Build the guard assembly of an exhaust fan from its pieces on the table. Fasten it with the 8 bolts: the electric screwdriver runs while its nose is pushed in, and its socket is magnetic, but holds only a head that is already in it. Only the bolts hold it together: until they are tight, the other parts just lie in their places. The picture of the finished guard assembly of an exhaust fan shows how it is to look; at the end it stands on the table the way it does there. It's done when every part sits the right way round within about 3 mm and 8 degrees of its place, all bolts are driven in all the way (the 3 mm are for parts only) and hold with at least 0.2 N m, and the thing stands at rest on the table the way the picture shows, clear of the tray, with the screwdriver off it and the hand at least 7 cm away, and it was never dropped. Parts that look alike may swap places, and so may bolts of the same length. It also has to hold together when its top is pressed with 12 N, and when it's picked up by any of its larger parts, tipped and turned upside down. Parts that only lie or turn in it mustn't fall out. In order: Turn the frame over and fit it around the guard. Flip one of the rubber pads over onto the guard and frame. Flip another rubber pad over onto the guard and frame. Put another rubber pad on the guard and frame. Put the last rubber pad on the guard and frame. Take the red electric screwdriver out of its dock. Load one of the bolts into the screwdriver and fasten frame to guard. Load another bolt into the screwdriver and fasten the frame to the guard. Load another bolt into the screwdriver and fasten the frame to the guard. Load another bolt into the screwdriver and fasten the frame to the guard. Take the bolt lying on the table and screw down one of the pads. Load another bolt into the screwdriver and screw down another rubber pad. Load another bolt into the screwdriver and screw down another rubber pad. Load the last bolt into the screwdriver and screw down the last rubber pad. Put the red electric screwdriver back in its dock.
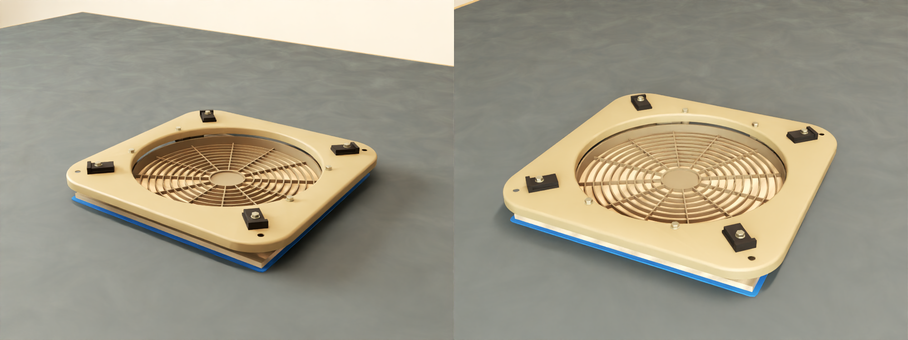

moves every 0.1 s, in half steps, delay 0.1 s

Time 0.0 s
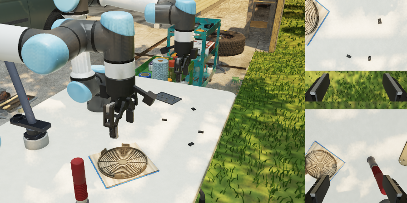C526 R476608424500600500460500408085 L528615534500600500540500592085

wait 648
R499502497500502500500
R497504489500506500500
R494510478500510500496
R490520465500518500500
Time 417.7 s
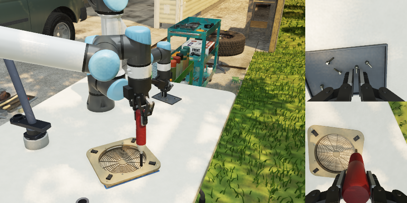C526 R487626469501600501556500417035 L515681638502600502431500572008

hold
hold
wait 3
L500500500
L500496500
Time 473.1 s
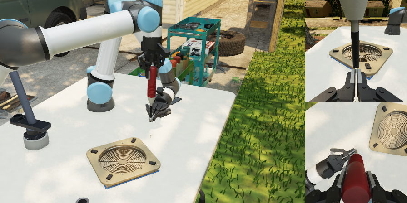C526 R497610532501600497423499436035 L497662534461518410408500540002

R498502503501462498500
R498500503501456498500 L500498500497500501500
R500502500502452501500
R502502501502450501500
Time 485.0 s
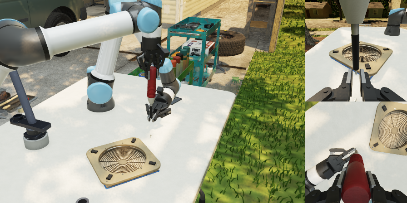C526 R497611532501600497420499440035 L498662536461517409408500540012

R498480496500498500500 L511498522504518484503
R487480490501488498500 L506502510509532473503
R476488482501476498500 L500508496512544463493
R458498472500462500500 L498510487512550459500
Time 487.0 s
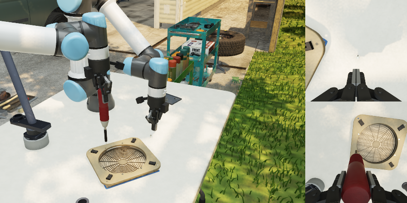C526 R450623501503600503556501417035 L500672528497600500554502584000

L497540501
L496536502498500499500
R500498500 L496528502
L495518504
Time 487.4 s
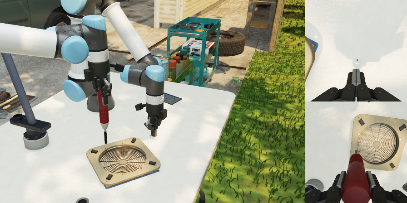C526 R450624501503600503557501418035 L500679528500600500555500584000

L495506504
L494500503
L493498505500500500514
L493490505500500500506
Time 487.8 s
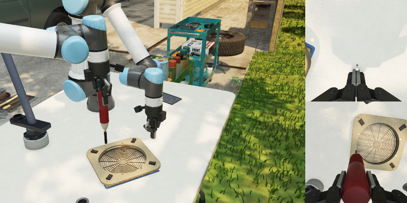C526 R450624501503600503557501418035 L498681529500600500555500584000

L493480505501500498508
L493470505499500497500
L493462505498500499507
L495464504498500499500
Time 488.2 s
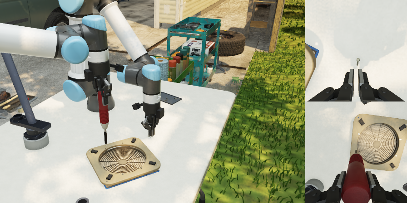C526 R450624501503600503557501418035 L497676530501600499555500584010

L495472504
L498486503
L500494500
L500500500500500500500
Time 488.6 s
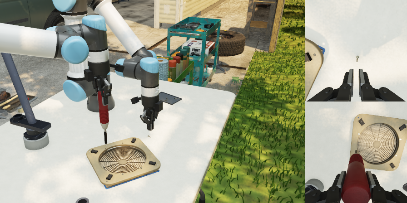C526 R450624501503600503557501418035 L496671531502600499555500584009

hold
hold
hold
hold
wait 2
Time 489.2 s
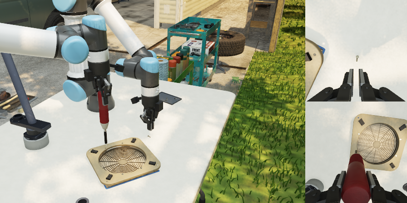C526 R450624501503600503557501418035 L496671531502600499555500584009

hold
hold
hold
hold
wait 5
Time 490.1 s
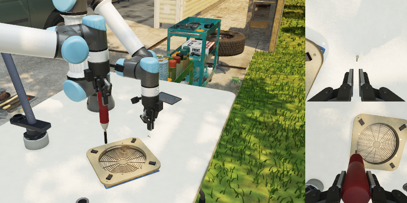C526 R450624501503600503557501418035 L496671531502600499555500584009

hold
hold
hold
hold
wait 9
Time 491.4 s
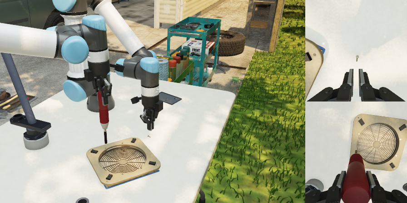C526 R450624501503600503557501418035 L496671531502600499555500584009

hold
hold
hold
hold
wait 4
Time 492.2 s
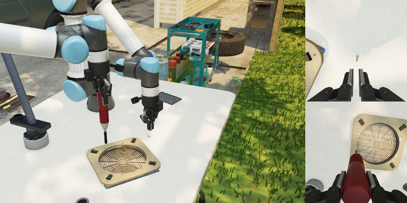C526 R450624501503600503557501418035 L496671531502600499555500584009

hold
hold
hold
hold
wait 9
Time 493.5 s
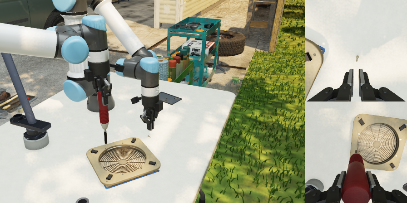C526 R450624501503600503557501418035 L496671531502600499555500584009

hold
hold
hold
hold
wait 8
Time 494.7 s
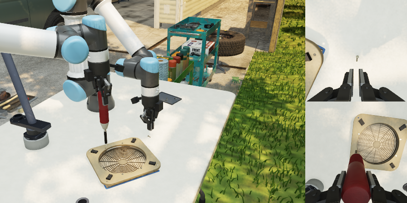C526 R450624501503600503557501418035 L496671531502600499555500584009

hold
hold
hold
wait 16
R498500499 L500504500500506500500
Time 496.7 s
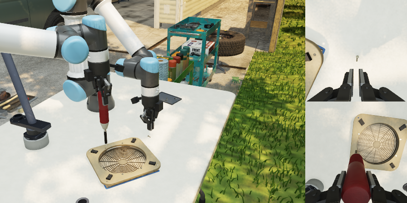C526 R450624501503600503557501418035 L496671531502600499555500584009

R498504496 L502508501500512500500
R498506496 L502512501500516500500
R498504496 L502516501500518500500
R498502499 L500518500500512500500
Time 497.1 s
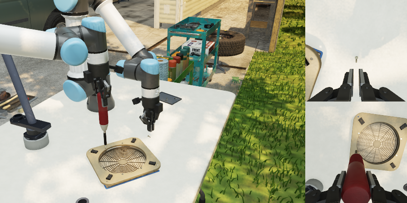C526 R450625501503600503557501418035 L496673531502600499564500577009

L500520500
R500500500 L500520500
R500502500 L500520500
R500502500 L500522500
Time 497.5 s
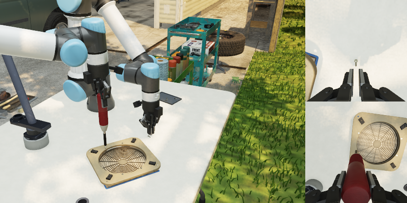C526 R450626501503600503557501418035 L496678531501600499565500576009

R498502499 L500520500
L500516500
R500498500 L500514500499502497500
L500510500
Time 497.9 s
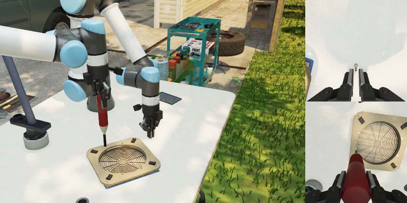C526 R450627501503600503557501418035 L496682531502600498566500575009

L497506501500500500500
hold
L499506502
L499506502500500500491
hold
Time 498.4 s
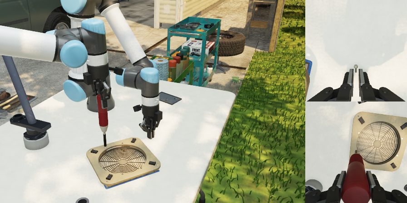C526 R450627501503600503557501418035 L496682531502600498566500575008

hold
hold
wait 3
L499502502
L499498502
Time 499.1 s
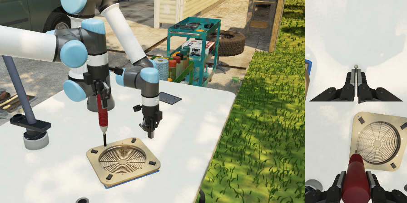C526 R450627501503600503557501418035 L496682531502600498566500575002

L497490501
L498482499
L500486500
hold
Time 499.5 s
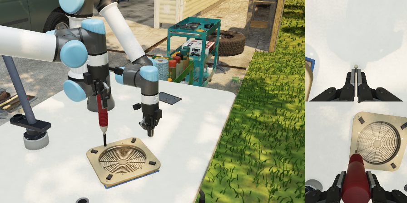C526 R450627501503600503557501418035 L496679531502600498566500575002

hold
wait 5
L500494500
R500500500 L500482500
R500502500 L500470500500496504500
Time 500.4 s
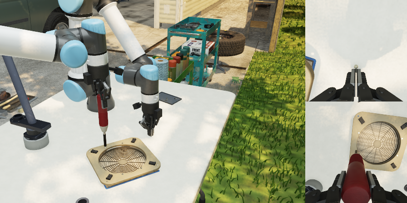C526 R450627501503600503557501418035 L496678531502600498566500575002

R500504500 L498462499499490513500
R500504500 L497464501496478528500
R500506500 L498476503493466542500
R500506500 L500488504491458552500
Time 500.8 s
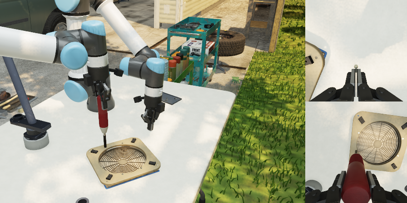C526 R450628501503600503557501418035 L495671532485599494552513585002

R500508500 L500490504490456554500
L500490504490454554500
R500506500 L500490504491452552500
L501490503491452552500
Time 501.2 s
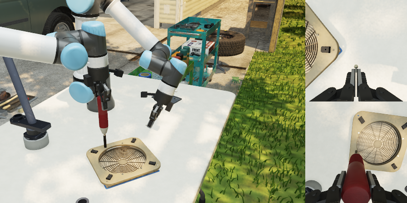C526 R450629501503600503557501418035 L495668533453585476511532594002

R500506500 L501488503490452550500
L502488501490450550500
L502490501490450550500
L503492502490450550500
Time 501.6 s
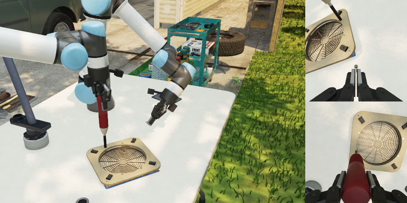C526 R450629501503600503557501418035 L495666533439563451464534587002

L503490502489450549500
R500506500 L503490502490450547500
R498506499 L502492504490450547500
R498506499 L505492503491454545500
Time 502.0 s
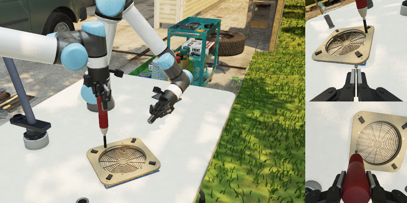C526 R450629501503600503557501418035 L496663533446536424425519563002

L503492502492458539500
L503494502494468531500
L502496501495478520500
R500506500 L500498500498488512500
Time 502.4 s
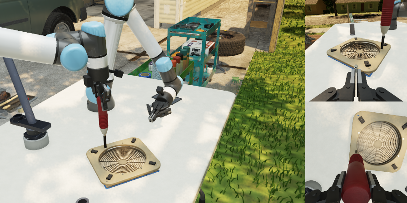C526 R450629501503600503557501418035 L497662534460521411409501542002

hold
hold
hold
L500500500
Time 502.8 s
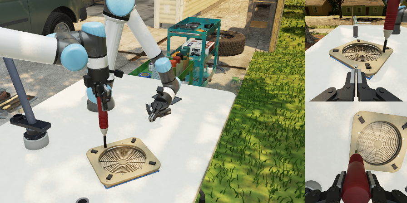C526 R450629501503600503557501418035 L497662534461520410408500540002

R498506499
hold
hold
R500506500
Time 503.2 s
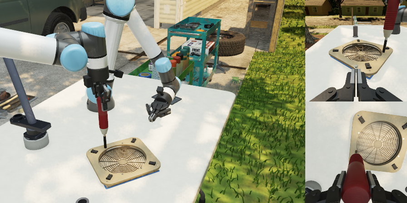C526 R450629501503600503557501418035 L497662534461520410408500540002

hold
hold
R498506499
hold
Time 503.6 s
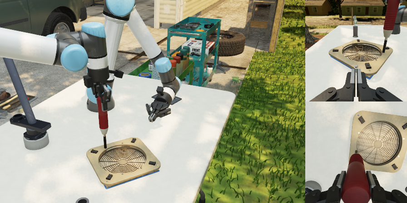C526 R450629501503600503557501418035 L497662534461520410408500540002

hold
hold
hold
R500506500
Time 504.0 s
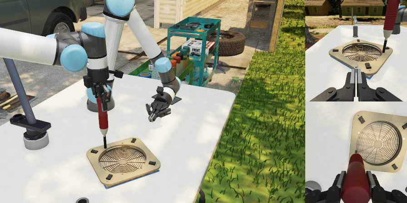C526 R450630500503600503557501418035 L497662534461520410408500540002

hold
hold
R500506500
hold
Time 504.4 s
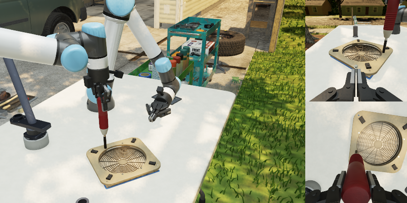C526 R450630501503600503557501418035 L497662534461520410408500540002

R500506500
hold
hold
hold
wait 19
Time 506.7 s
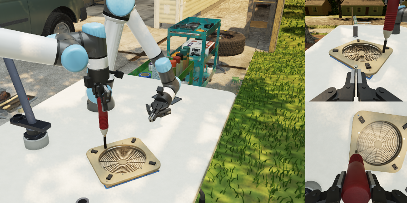C526 R450630501503600503557501418035 L497662534461520410408500540002

hold
hold
hold
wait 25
R500502500
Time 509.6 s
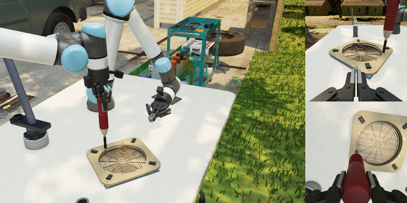C526 R450630501503600503557501418035 L497662534461520410408500540002

R500494500
R500486500
R497476501
R501462503500502500500
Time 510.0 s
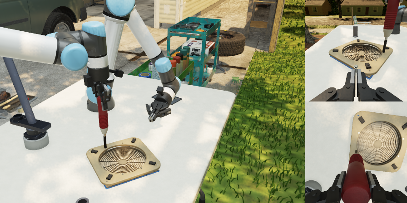C526 R449627501503600503557501418035 L497662534461520410408500540002

R510454506500508500500
R526456515500524500500
R546462528500544500500
R561470539499556502500
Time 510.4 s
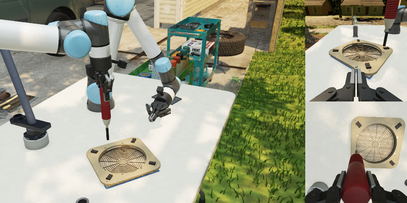C526 R455618504503600502540501408035 L497662534461520410408500540002

R568470543500562500500
R570470542501564498500
R572468543501566498500
R569468544500566500500
